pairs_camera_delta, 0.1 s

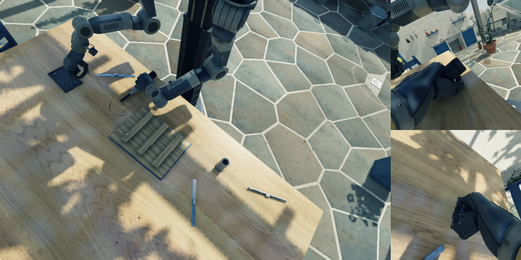R -548 -258 972, -5 43 90, -74 59 -32, 0, tips 18 40 106, 21 52 108, 7 45 63, -11 43 56, -22 42 51. L -267 -265 1100, -24 -9 97, 54 82 21, 0, tips 35 -63 103, 20 -36 71, 6 -34 71, -9 -30 66, -21 -29 65. Base. Camera 907, 17 -42 -89

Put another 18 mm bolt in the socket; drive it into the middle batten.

R: position x=+31 y=+20 z=-4 rotation rx=+1.2 ry=-4.1 rz=-16.3 grip=+1 thumb thumb_x=+2 thumb_y=+8 thumb_z=-4 index index_x=+0 index_y=-6 index_z=-4 middle middle_x=+0 middle_y=+0 middle_z=+1 ring ring_x=+0 ring_y=+0 ring_z=+0 little little_x=+0 little_y=+0 little_z=+0 | L: position x=+0 y=+1 z=+0 rotation rx=+0.4 ry=+0.5 rz=-0.3 thumb thumb_x=-1 thumb_y=-3 thumb_z=-1 index index_x=+2 index_y=-8 index_z=-15 middle middle_x=+0 middle_y=-9 middle_z=-14 ring ring_x=-2 ring_y=-12 ring_z=-10 little little_x=-1 little_y=-12 little_z=-19 | base forward=+0 left=+0 turn_left=+0.0
